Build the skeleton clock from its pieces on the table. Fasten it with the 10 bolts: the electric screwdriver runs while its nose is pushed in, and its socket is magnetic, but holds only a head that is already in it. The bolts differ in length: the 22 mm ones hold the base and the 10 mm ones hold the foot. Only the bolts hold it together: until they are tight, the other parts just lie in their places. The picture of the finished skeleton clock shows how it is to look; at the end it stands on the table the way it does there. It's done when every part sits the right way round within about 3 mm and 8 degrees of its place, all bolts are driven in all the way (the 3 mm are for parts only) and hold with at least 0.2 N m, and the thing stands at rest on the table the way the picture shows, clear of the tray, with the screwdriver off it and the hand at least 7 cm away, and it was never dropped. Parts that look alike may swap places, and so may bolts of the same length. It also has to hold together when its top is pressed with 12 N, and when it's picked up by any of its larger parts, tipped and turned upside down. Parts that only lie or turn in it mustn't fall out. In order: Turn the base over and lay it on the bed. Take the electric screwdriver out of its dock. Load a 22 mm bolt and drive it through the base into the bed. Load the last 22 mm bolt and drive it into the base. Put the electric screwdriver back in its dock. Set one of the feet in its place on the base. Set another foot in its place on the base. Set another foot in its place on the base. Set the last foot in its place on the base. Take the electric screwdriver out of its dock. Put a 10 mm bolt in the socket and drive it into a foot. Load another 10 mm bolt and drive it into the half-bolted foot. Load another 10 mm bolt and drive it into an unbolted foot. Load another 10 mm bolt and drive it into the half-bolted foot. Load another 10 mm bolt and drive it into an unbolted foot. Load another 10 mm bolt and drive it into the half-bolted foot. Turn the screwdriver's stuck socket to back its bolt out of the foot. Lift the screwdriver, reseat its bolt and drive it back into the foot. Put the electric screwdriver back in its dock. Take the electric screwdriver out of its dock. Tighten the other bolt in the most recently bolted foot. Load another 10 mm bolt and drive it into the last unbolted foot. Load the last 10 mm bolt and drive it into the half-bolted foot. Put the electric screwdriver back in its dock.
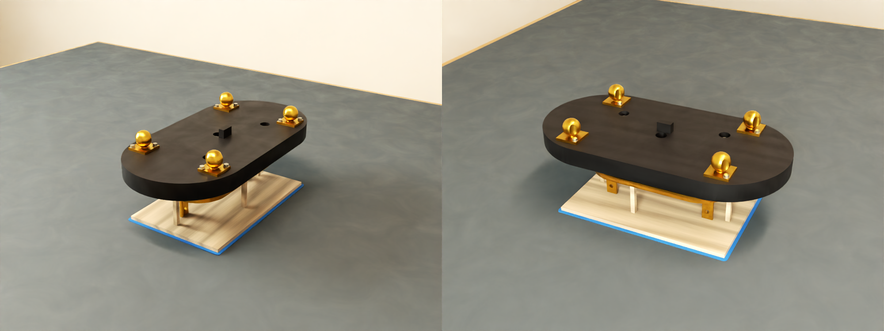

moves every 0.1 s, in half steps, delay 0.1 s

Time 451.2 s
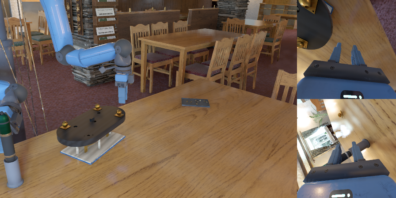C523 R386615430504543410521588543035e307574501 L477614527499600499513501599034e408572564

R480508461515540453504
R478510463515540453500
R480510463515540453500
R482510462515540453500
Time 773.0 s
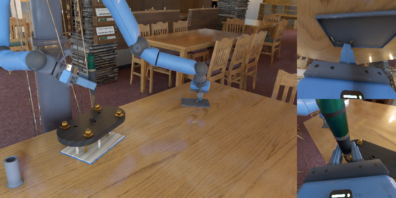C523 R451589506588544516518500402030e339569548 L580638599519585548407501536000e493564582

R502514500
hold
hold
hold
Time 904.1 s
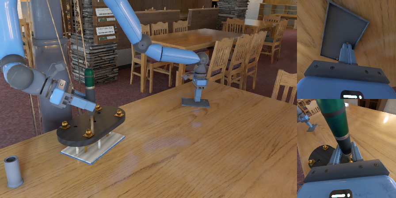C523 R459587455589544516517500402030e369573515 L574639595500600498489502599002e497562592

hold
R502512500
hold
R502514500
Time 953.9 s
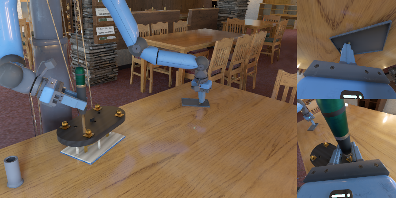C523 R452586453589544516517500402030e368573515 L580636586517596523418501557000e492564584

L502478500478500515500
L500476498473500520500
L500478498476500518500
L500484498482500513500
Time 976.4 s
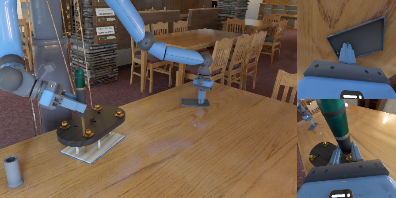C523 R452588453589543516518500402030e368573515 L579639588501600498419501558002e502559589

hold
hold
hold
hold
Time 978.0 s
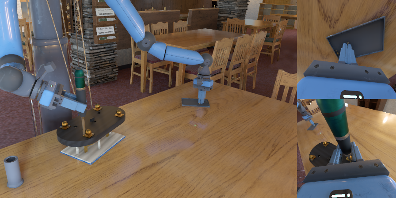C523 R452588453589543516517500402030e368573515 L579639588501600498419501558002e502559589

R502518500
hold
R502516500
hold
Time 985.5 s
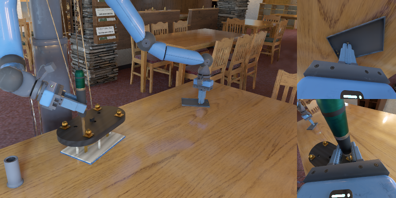C523 R452588453589543516517500402030e368573516 L579639588501600499418501558002e502559589

R500512500
hold
R502514500
R502514500
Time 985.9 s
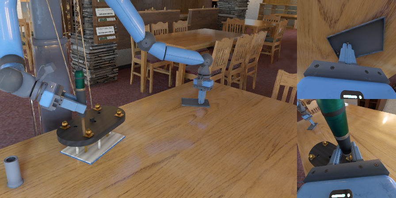C523 R452589453589543516517500402030e368573516 L579639588501600499418501558002e502559589

hold
R500516500
hold
hold
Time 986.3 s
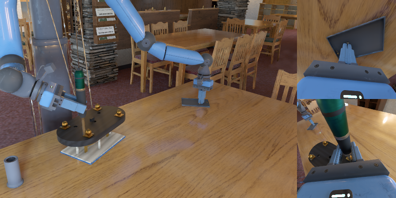C523 R452589453589543516518500402030e368573516 L579639588501600499419501558002e502559589

R502516500
hold
hold
hold
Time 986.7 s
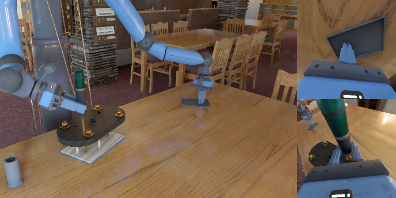C523 R452589453589543516518500402030e368573516 L579639588501600498419501558002e502559589

hold
hold
hold
hold
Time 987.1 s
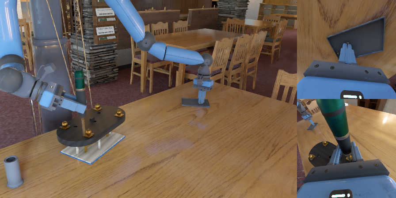C523 R452589453589543516518500402030e368573516 L579639588501600498419501558002e502559589

hold
hold
hold
hold
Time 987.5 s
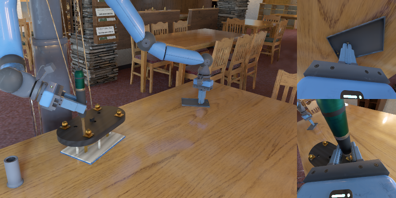C523 R452589453589543516517499402030e368573516 L579639588501600498419501558002e502559589

hold
hold
hold
hold
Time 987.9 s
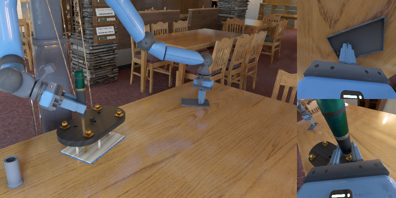C523 R452589453589543516518500402030e368573516 L579639588501600498419501558002e502559589

hold
hold
hold
hold
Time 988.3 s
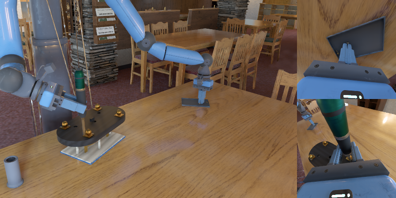C523 R452589453589543516518500402030e368573516 L579639588501600498419501558002e502559589

hold
hold
hold
hold
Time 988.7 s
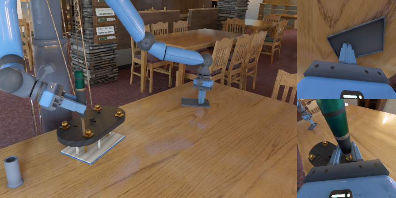C523 R452589453589543516518500402030e368573516 L579639588501600498419501558002e502559589

hold
hold
hold
hold
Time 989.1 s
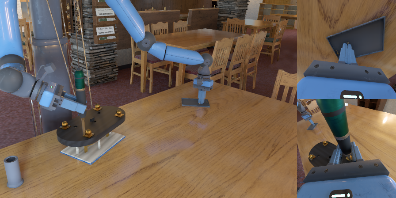C523 R452589453589543516518500402030e368573516 L579639588501600498419501558002e502559589

hold
hold
hold
hold
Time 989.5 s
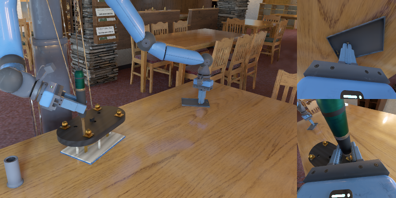C523 R452589453589543516518500402030e368573516 L579639588501600498419501558002e502559589

hold
hold
hold
hold
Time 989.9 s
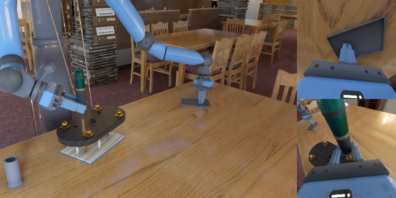C523 R452589453589543516518500402030e368573516 L579639588501600498419501558002e502559589

hold
hold
hold
hold
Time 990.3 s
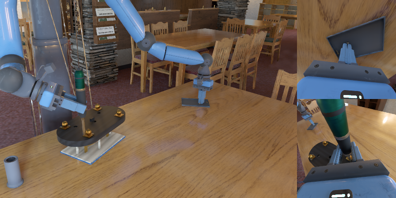C523 R452589453589543516518500402030e368573516 L579639588501600498419501558002e502559589

hold
hold
hold
R502514500
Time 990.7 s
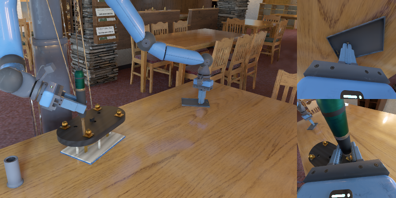C523 R452589453589543516518500402030e368573516 L579639588501600498419501558002e502559589

hold
hold
hold
hold
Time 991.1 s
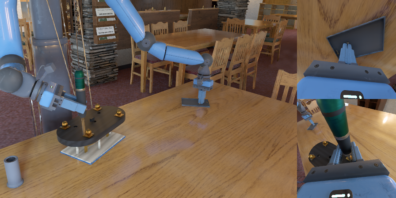C523 R452589453589543516518500402030e368573516 L579639588501600499419501558002e502559589

hold
R500516500
hold
hold
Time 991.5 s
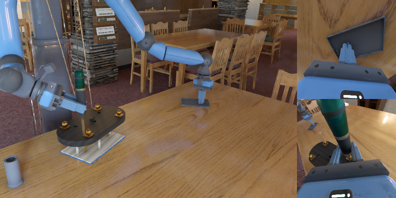C523 R452588453589543516518500402030e368573516 L579639588501600498419502558002e502559589

hold
hold
R502514502
hold
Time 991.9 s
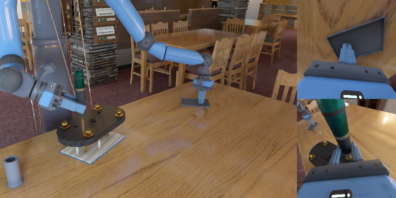C523 R452589453589543516518500402030e368573516 L579639588501600499419501558002e502559589

hold
hold
hold
hold
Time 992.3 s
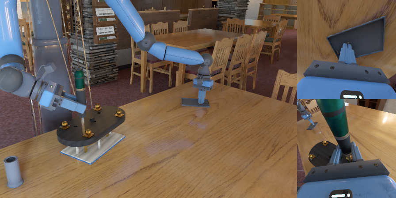C523 R452589453589543516518500402030e368573516 L579639588501600498419501558002e502559589

hold
hold
hold
hold
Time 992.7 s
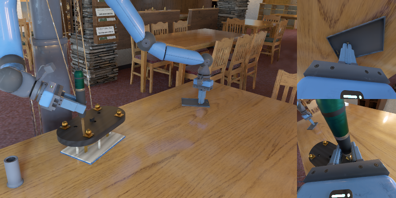C523 R452589453589543516518500402030e368573516 L579639588501600499419501558002e502559589

hold
R502516500
hold
hold
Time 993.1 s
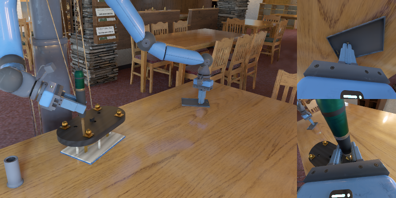C523 R452589453589543516518500402030e368573516 L579639588501600498419501558002e502559589

hold
hold
hold
hold
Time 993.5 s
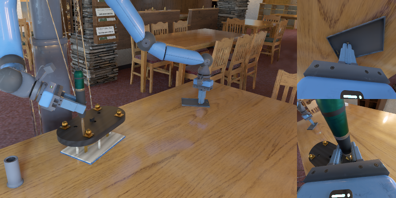C523 R452589453589543516518500402030e368573516 L579639588501600499419501558002e502559589

hold
hold
hold
hold
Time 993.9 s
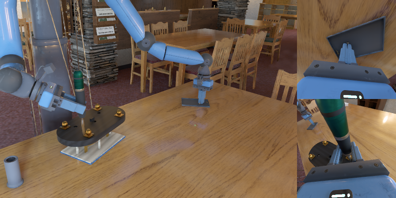C523 R451589453588544516518500402030e368573515 L579639588501600499419501558002e502559589

hold
hold
hold
R505514503
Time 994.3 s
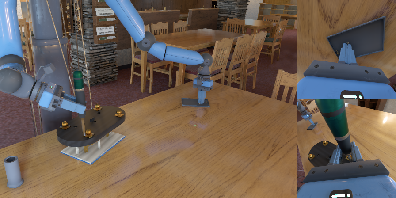C523 R452589453589544516518499402030e368573516 L579639588501600499419501558002e502559589

hold
hold
hold
hold
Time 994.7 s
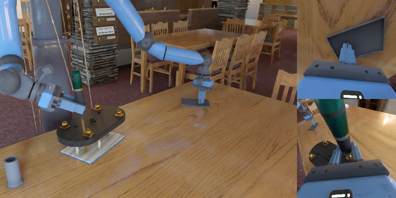C523 R451589452589542516518499402030e368573516 L579639588501600499419502558002e502559589

hold
R504514499
hold
hold
